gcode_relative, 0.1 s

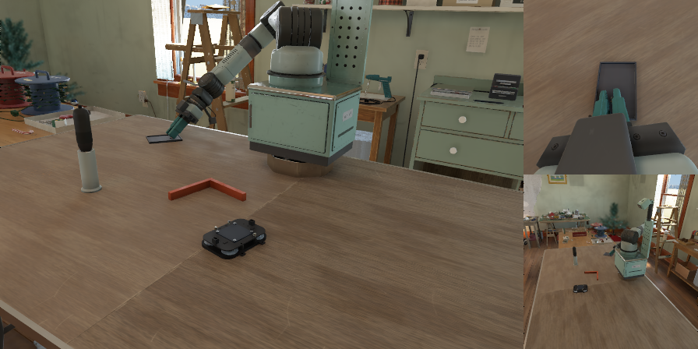R 21 -492 21, 66 -28 -70, -39 -92 0, 11. Camera 1023 478 414, -80 -48 -37, -52 85 3

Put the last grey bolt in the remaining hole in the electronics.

G91 G1 X0.0 Y0.0 Z0.0 A0.0 B0.0 C0.0 S0.1
